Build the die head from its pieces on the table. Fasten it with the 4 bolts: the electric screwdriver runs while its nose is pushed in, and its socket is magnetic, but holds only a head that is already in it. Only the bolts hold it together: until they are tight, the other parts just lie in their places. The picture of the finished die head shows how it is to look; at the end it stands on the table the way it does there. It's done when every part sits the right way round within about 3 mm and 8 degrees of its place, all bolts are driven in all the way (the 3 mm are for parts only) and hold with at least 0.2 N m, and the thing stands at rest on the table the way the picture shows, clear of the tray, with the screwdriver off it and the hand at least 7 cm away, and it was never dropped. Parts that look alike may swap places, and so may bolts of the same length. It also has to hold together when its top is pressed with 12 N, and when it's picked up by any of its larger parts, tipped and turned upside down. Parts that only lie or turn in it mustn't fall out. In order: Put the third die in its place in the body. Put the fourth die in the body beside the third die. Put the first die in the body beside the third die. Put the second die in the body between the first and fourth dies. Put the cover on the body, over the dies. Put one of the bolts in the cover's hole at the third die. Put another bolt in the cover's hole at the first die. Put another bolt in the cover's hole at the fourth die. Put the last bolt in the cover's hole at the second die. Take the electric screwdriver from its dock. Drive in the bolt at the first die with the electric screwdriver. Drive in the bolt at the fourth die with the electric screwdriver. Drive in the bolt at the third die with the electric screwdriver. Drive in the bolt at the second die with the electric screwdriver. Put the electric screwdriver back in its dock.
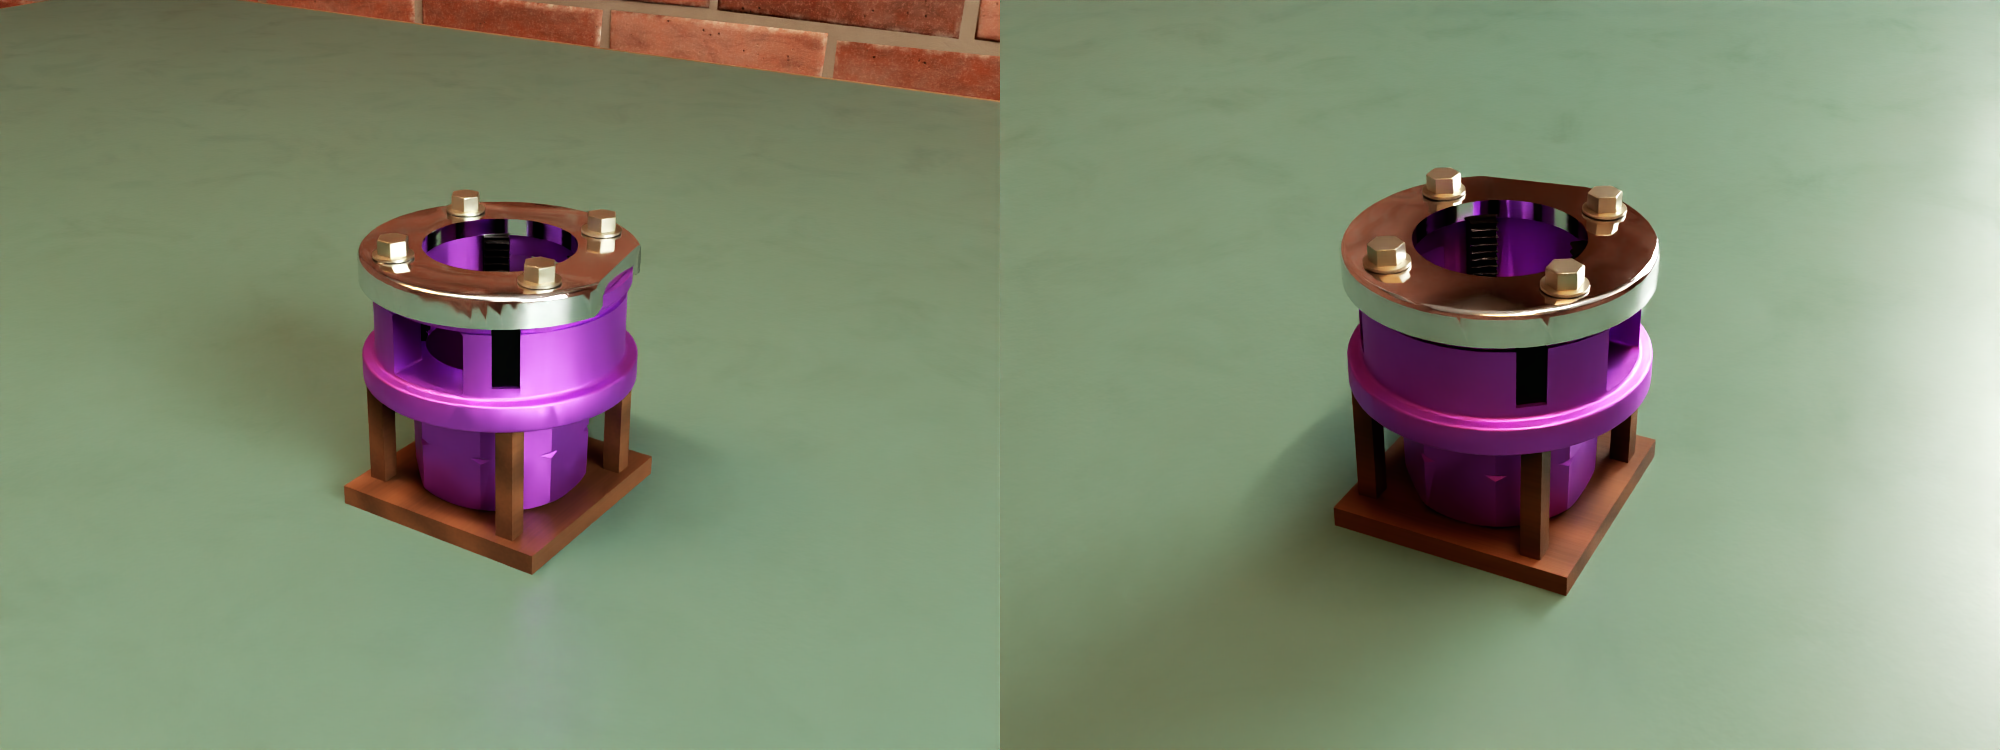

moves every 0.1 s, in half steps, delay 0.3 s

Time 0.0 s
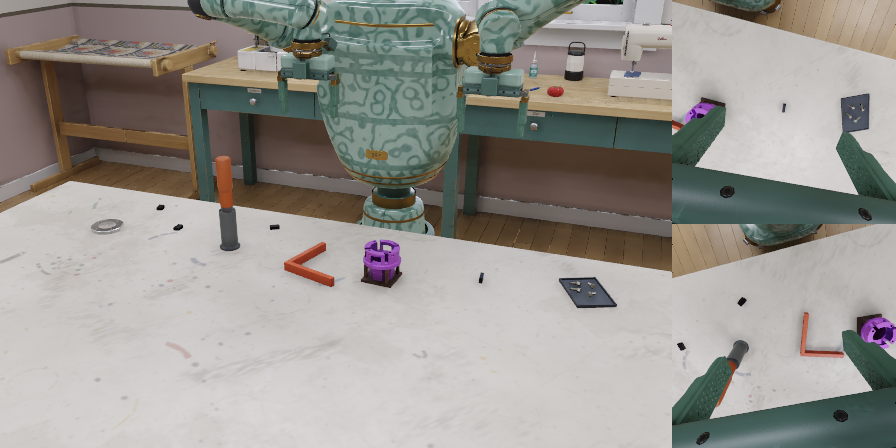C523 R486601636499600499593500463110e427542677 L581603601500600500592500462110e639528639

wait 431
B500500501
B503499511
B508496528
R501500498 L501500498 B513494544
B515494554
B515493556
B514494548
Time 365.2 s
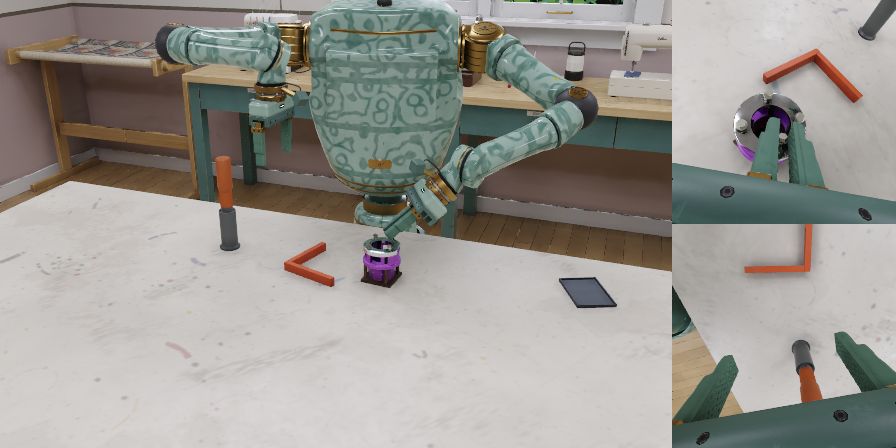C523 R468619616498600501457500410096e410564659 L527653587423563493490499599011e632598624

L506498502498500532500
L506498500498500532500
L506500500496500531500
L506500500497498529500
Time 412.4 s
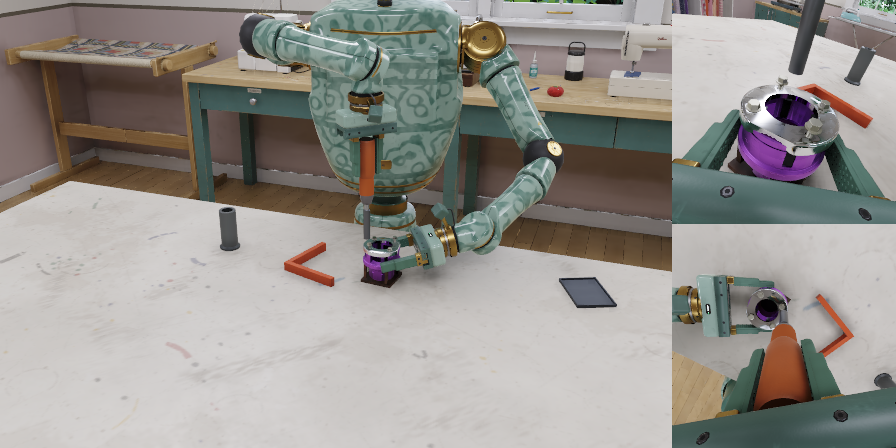C523 R518617583501600502408501460034e463556630 L523665583403521490490501599080e621629640

hold
hold
hold
hold
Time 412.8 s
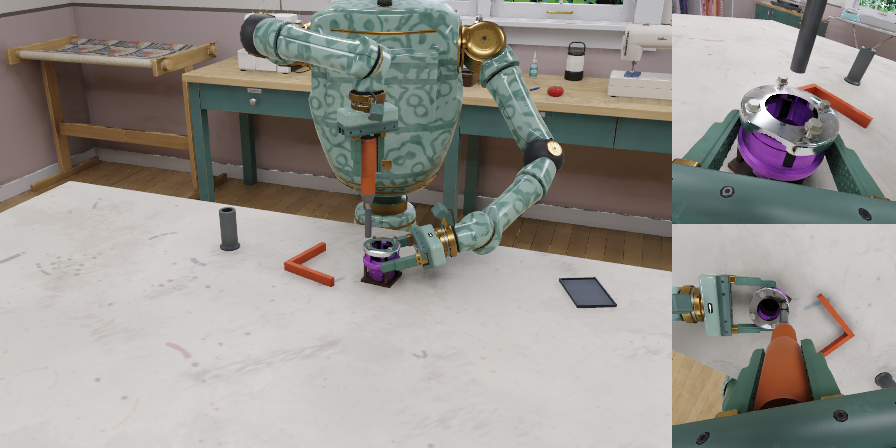C523 R518617583501600502408501460034e463556630 L523665583403521490490501599080e621629640

hold
hold
hold
hold
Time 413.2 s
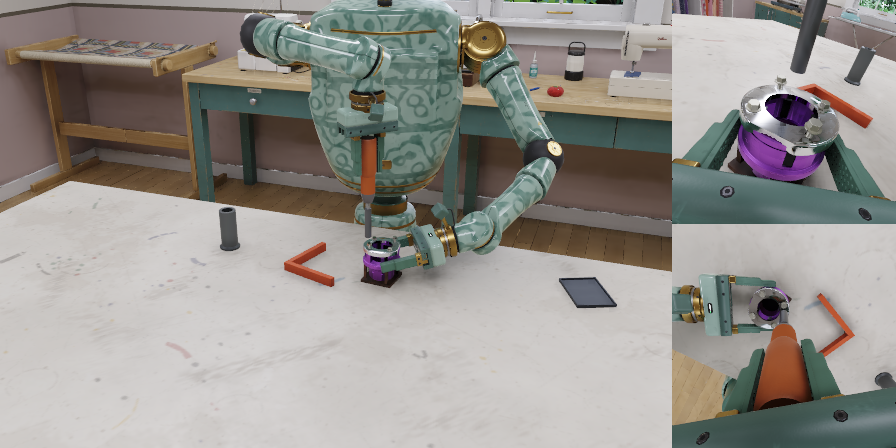C523 R518617583501600502408501460034e463556630 L523665583403521490490501599080e621629640

hold
hold
hold
hold
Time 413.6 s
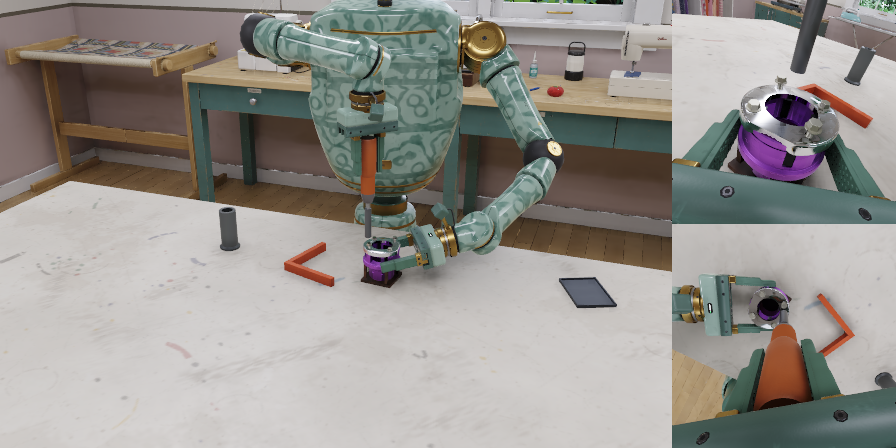C523 R518617583501600502408501460034e463556630 L523665583403521490490501599080e621629640

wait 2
R500496500
R502498494
R502498490
R502498490
R502498490
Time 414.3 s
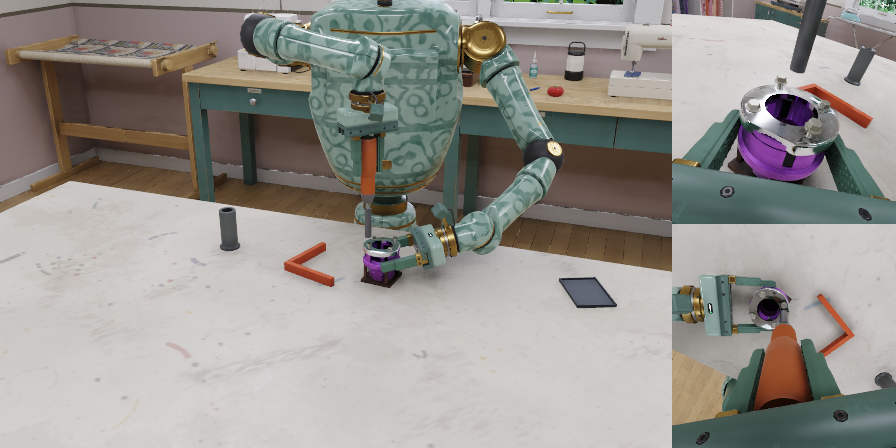C523 R518617582501600502408501460034e464556630 L523665583403521490490501599080e621629640

hold
hold
R500500500
hold
